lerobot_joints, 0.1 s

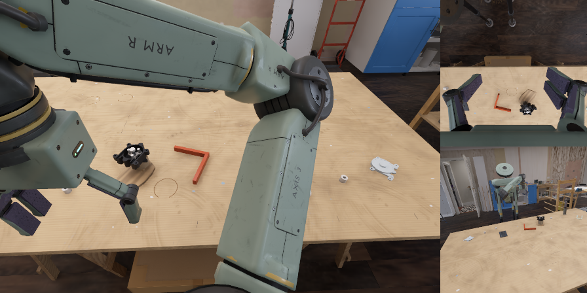R joints 26 109 -40 128 -41 112 -59, 387 164 296, -1 0 -100, 1 100 0, 113. Torso joints 580. Base. Camera 239 -3 555, 73 -3 -68, -4 -100 0
{"j1.pos": 26.3, "j2.pos": 109.3, "j3.pos": -39.9, "j4.pos": 127.6, "j5.pos": -40.7, "j6.pos": 111.9, "j7.pos": -58.6, "grip.pos": 94, "t1.pos": 580.2, "forward.pos": 0.0, "left.pos": 0.0, "turn_left.pos": 0.0}

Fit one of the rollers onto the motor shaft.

{"j1.pos": 33.2, "j2.pos": 110.7, "j3.pos": -39.9, "j4.pos": 129.5, "j5.pos": -40.4, "j6.pos": 109.7, "j7.pos": -55.7, "grip.pos": 61, "t1.pos": 579.8, "forward.pos": 0.0, "left.pos": 0.0, "turn_left.pos": 0.0}
